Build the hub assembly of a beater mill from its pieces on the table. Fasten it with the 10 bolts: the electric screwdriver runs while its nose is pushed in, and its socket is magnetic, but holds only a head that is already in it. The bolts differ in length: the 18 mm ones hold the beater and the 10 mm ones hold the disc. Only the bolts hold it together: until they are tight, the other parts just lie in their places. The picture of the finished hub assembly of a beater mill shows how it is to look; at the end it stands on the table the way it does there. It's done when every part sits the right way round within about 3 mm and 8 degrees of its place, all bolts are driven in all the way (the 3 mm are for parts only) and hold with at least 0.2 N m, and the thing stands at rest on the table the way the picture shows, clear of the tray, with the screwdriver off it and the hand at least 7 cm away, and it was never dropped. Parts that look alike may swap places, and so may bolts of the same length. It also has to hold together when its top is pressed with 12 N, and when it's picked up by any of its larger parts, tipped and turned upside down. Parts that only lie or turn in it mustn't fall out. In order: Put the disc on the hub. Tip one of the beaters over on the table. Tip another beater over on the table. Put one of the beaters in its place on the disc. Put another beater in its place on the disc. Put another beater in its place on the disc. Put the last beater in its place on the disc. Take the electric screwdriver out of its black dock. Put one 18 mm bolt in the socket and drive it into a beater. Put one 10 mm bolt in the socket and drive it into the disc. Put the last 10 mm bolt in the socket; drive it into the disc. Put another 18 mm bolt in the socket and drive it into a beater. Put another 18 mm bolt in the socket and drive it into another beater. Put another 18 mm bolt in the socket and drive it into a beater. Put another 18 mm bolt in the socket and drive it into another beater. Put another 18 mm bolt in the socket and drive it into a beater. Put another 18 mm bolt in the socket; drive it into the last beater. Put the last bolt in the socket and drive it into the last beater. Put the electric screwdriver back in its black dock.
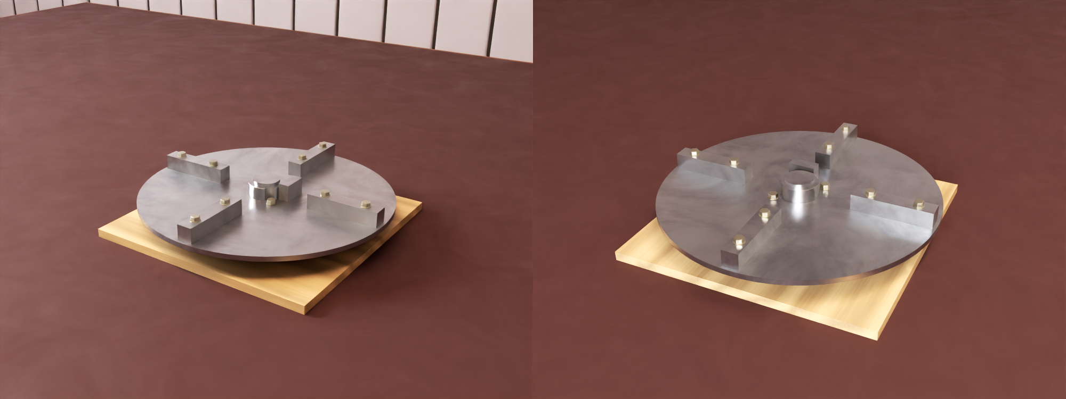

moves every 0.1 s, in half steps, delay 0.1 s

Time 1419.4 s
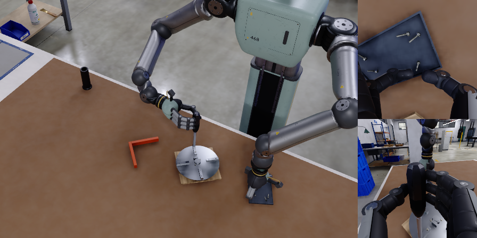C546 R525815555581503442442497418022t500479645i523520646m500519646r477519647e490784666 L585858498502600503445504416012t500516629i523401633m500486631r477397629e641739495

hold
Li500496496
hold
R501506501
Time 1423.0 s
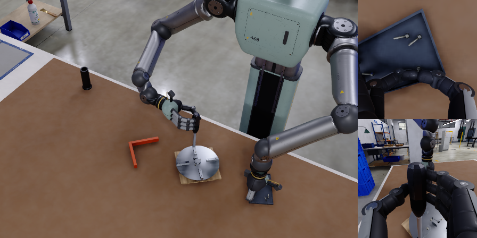C546 R525816555582503442442497418022t500479644i523520647m500520646r477519647e490784666 L585862499503600503447504416000t500509629i523406636m500494630r477406636e643748496

L501502499499500501500i500505503r500502501
L501500499i500507504
L501496499r500503502
Ri500483494 L500492500r500505503
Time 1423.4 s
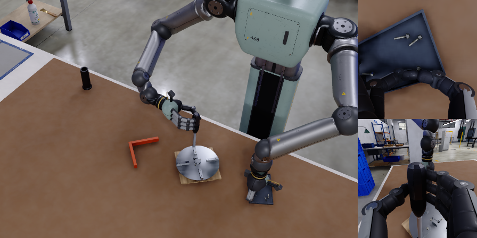C546 R525816555582503442442497418022t500479644i523520647m500520646r477519647e490784666 L585862499503600504447505415000t500509629i523408637m500494630r477407637e644749496

L501486501i500505503r500505503
L501482501i500504503
L501482501r500504502
L500486500r500504502
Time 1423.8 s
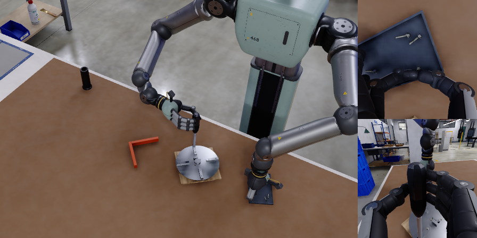C546 R525816555582503442442497418022t500479644i523520647m500520646r477519647e490784666 L585859499502600503447504415000t500509629i523415641m500494630r477412640e645747496

L501488499
hold
Rt500526489
hold
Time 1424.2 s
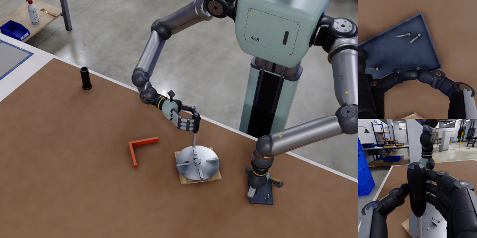C546 R525816555582503442442497418022t500479645i523520647m500520646r477519647e490784666 L585858498502600503447504415000t500509629i523416642m500494630r477416642e646746496

hold
hold
L501498501
hold
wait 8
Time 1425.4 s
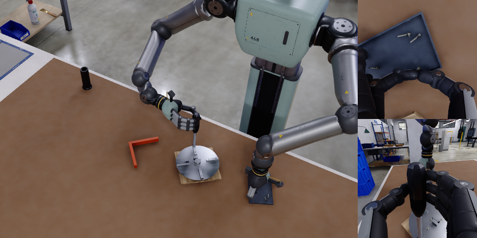C546 R525816555582503442442497418022t500479645i523520647m500520646r477519647e490784666 L585858498502600503447504415000t500509629i523416642m500494630r477416642e646746495

hold
hold
hold
hold
hold
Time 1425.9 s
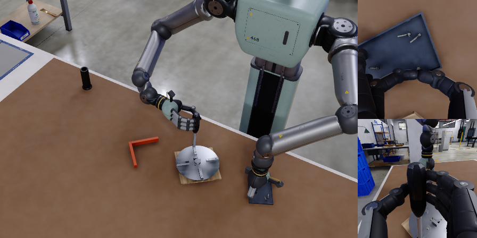C546 R525816555582503442442497418022t500479645i523520647m500520646r477519647e490784666 L585858498502600503447504415000t500509629i523416642m500494630r477416642e646746495

L501494501
R503504503 L501488501
R503498503 L501476501
R503490503 L501462501
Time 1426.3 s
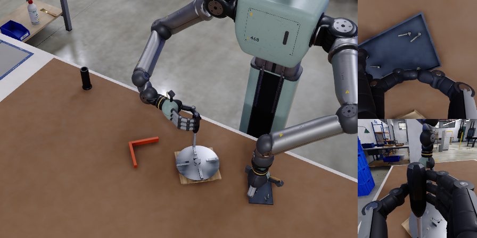C546 R525815555582503442442497418022t500479645i523520647m500520646r477519647e490784666 L585856499502600503447504415000t500509629i523416642m500494630r477416642e646745495

R504482501 L497450500500496500500
R508474500499500501500 L492448500500492500500
R518464498490500507500 L482454496500478500500
R533464501482500513500 L470460488500462500500
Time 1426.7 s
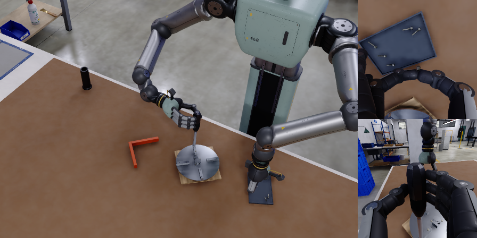C546 R526812555581504442442496418022t500479645i523520647m500519646r477519647e490784667 L583846498502600503451504413000t500509629i523416642m500494630r477416642e647741494

R548474502471498519500r500485495 L456470485499444501500
R559488501464498523500 L446476484499432501500t500498499e455500507
R565496499457498528500 L440478482499424499500
R571500496455498529500 L439478480497422500500e441490510
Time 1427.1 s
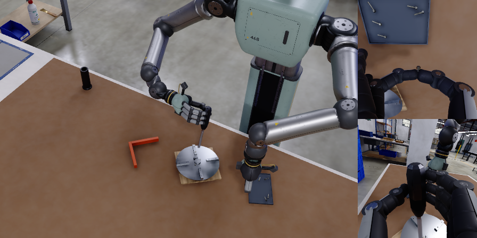C546 R538807555582502442447463423022t500479645i523520647m500519646r477519647e493784670 L571839494500600503501503400000t500509629i523416642m500494630r477416642e638739495

R571508493454498531500 L442478480497422500500
R565514490454498531500 L443474482497422500500e441480513
R562522484454498531500 L442478483497422500500e431468517
R557530477454498531500r500486495 L439480480497424500500e428472523
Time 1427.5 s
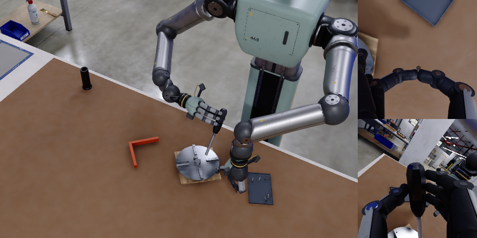C546 R551810553582501443458433439022t500479645i523519647m500519646r477518647e495788670 L560835490499600501550501413000t500509629i523416642m500494630r477416642e629737497

R553536473455498532500 L446484490500432500500e437482525
R553540470455498532500 L456486502500444500500
R547542468455498532500 L472490515497464500500
R543544464454498531500 L485494524499482501500e479496510
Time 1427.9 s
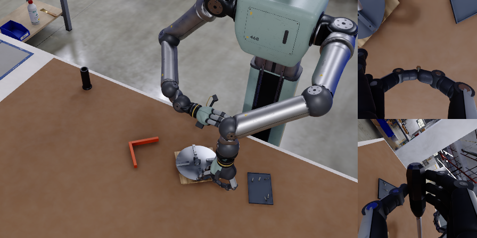C546 R563820546583500444480407470022t500479645i523519647m500519646r477518647e499795660 L548832489500600500585500447000t500509629i523416642m500494630r477416642e615733502

R537540461457498531500e509528445 L492494523
R533538460462498528500 L496496518e487488505
R522532466472498520500e503528456 L500500511500500500500
R511516477482500513500t500527488 Le492490503
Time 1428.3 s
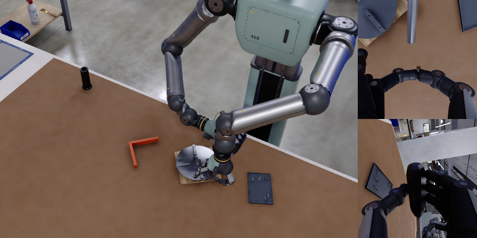C546 R569827538584500446497400495022t500478645i523519647m500519646r477518647e502798650 L546831493499600500586501449000t500509629i523416642m500494630r477416642e614732503

R507514490490500507500e497518486 L504504504501500499500
L501494501
hold
hold
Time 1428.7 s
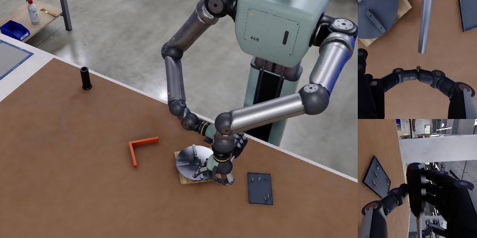C546 R570829536584500446501400502022t500478645i523519647m500519646r477518647e502800646 L546831493499600500586501449000t500509629i523416642m500494630r477416642e613731503

hold
Ri500484493
hold
hold
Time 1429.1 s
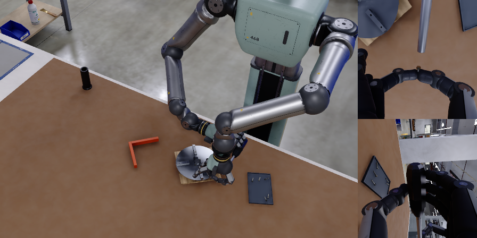C546 R570830536584500446501400502022t500478645i523519646m500519646r477518647e502800646 L546831493500600500586501449000t500509629i523416642m500494630r477416642e613731503

Rm500487495
Ri500485494
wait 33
Ri500485495
hold
hold
L503498503
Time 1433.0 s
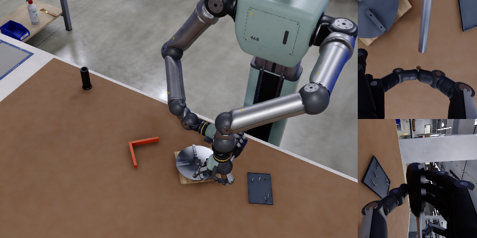C546 R570830536584500446501400502022t500478645i523519646m500519646r477518647e502800646 L546831493500600500586501449000t500509629i523416642m500494630r477416642e613731503

L506498506
L510498510
L516496515
L517496519
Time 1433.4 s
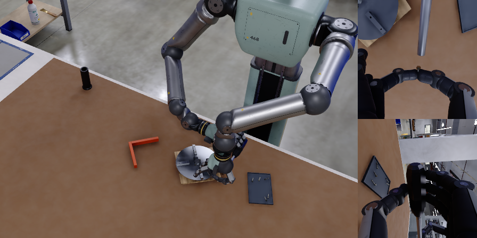C546 R570830536584500446501400502022t500478645i523519646m500519646r477518647e502800646 L547831495500600500586500449000t500509629i523416642m500494630r477416642e615731502

Rt500527487 L515496517
L510496512
L507498510
L507498510
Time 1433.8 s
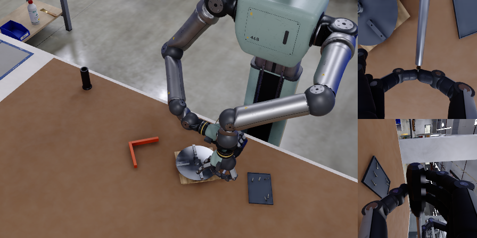C546 R570830536584500446501400502022t500478645i523519646m500519646r477518647e502800646 L549831497499600500586501449000t500509629i523416642m500494630r477416642e617731501

L507498510
L509498508
L509498511
L509500511
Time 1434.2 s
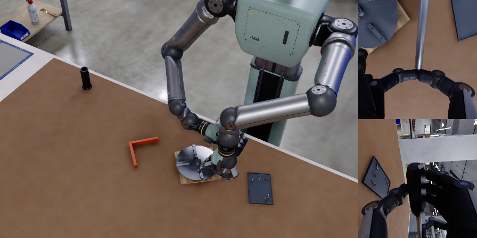C546 R570830536584500446501400502022t500479645i523519646m500519646r477518647e502800647 L550831499499600500586501449000t500509629i523416642m500494630r477416642e619731500

L509500511
L506500511
hold
L506500508
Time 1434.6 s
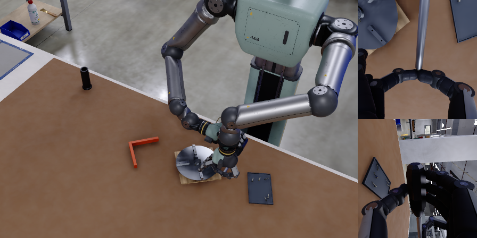C546 R571830536584500446501400502022t500479645i523519646m500519646r477518647e502800647 L551831500499600500586501449000t500509629i523416642m500494630r477416642e619731500

hold
L504498507
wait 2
L503500506
L502500504
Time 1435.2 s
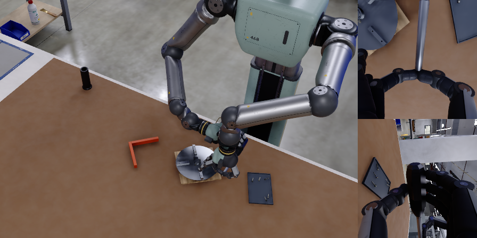C546 R571830537584500446501400502022t500479645i523519646m500519646r477518647e502800647 L551831500499600500586501449000t500509629i523416642m500494630r477416642e619731500

L501500501
hold
hold
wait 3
Le511578503
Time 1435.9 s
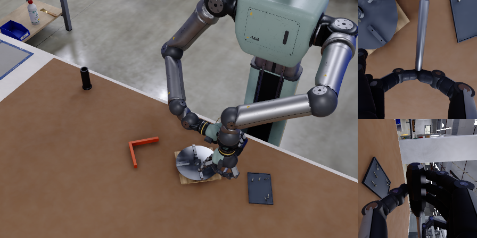C546 R570830536584500446501400502022t500479645i523519646m500519646r477518647e502800647 L551831499499600500586501449000t500509629i523416642m500494630r477416642e619731500

hold
hold
Li500499499m500503498r500499499
Li500497498r500497499
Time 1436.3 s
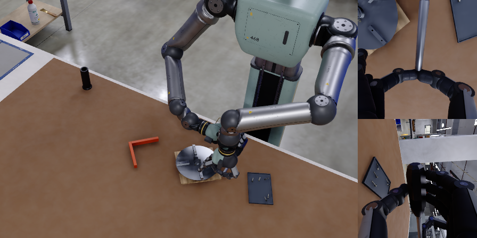C546 R570830536584500446501400502022t500479645i523519646m500519646r477518647e502800647 L551831499499600500586501449000t500509629i523416642m500494630r477416642e621741500

Lt500499499i500496497r500496498
L502500504i500495497m500502499r500495497
L500500500i500495497r500496497
L498500496i500496497r500496497
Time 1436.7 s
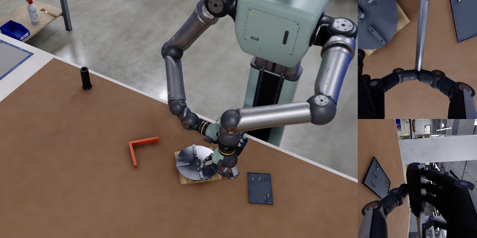C546 R570830536584500446501400502022t500479645i523519646m500519646r477518647e502800647 L551831499499600500586501449000t500509629i523412639m500494630r477412640e621741501

Ri500485495 L494498492i500496498r500496498
L491498486i500497498r500497498
L491498483m500501499
L491498483i500499499r500499499
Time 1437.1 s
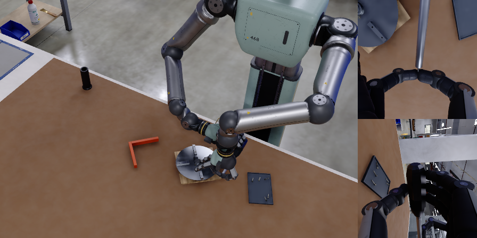C546 R570830536584500446501400502022t500479645i523519646m500519646r477518647e502800646 L549831497500600500586500449000t500509629i523407637m500494630r477407637e618740501

L493498485
L496498490t500499500
L498498496r500499499
Lm500501500
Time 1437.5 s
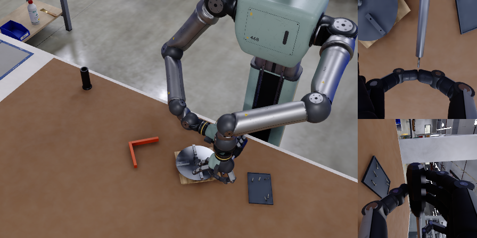C546 R570830536584500446501400502022t500479645i523519646m500519646r477518647e502800646 L547831494500600500586501449000t500508628i523406636m500495630r477406636e617740502

L503498500
hold
Le499526504
hold
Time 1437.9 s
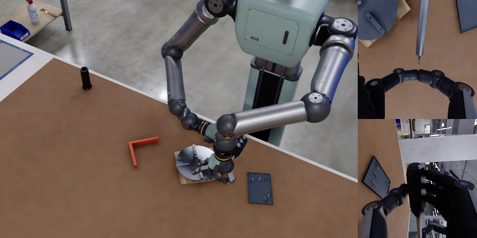C546 R570830536584500446501400502022t500479645i523519646m500519646r477518647e502800647 L547831493499600500586501449000t500508628i523406636m500495630r477406635e617742502

hold
hold
hold
hold
hold
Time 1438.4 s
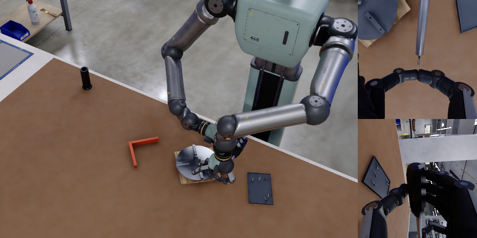C546 R570830536584500446501400502022t500479645i523519646m500519646r477518647e502800647 L547831494500600500586500449000t500508628i523406636m500495630r477406635e617743503

hold
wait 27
Rt500528487r500487496
hold
hold
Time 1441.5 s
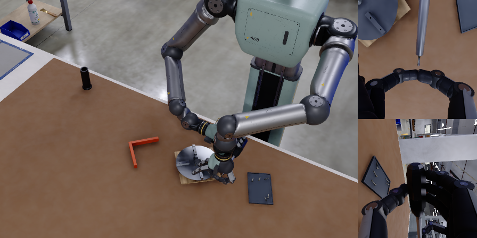C546 R570830536584500446501400502022t500479645i523519646m500519646r477518647e502800647 L547831494500600500586500449000t500508628i523406636m500495630r477406635e617743503

hold
R499492504503500500500 L504492498t500501500i500498499m500500499r500499499
R495486509507500496500 L507486493t500504500i500495496m500496500r500496497
R485474513517502488500 L519476483t500507501i500493494m500492501r500494496e512470490
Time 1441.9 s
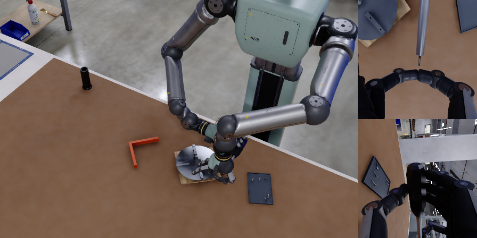C546 R570829536584500446501400501022t500479645i523519646m500519646r477518647e502800647 L547831493500600500586500449000t500508628i523405636m500495630r477405635e617743502

R473462516526502481500 L535470472t500507500m500491501r500494496e525452482
R462454519536502477500 L551468461i500497498r500495496e539444476
R457450519543502472500 L566478457t500503500m500497500r500498498e550444476
R449446515546502469500 L574488454500502500500i500496496e553448479
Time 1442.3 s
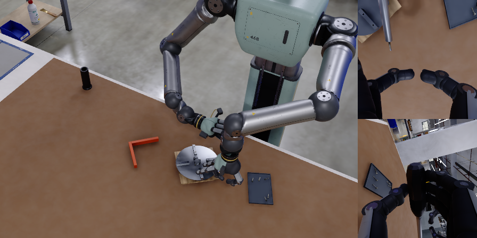C546 R563821540583501445486404477022t500479645i523519646m500519646r477518647e499797655 L555825486500600500586500449011t500515629i523402633m500487631r477398630e626731498

R444442510545502468500e483478517 L577498457500506500500i500496496r500498498e555458483
R442450506543502469500 L566506472500520500500
R441458501545502468500r500486495 L552510492500536500500
R435460496545502468500 L534506508501552501500
